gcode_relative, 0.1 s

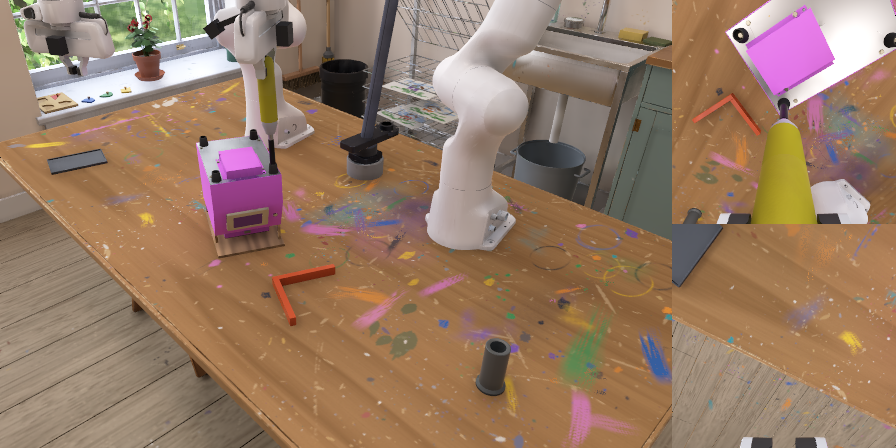R 573 -361 328, 0 1 -100, -50 87 1, 12. L 399 115 403, -1 1 -100, -82 -57 0, 33. Camera 1031 974 735, -58 -61 -54, -73 69 0

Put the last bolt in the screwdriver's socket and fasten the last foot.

T2 G91 G1 X-0.4 Y0.0 Z-0.6 A0.0 B0.0 C0.0 S0.0
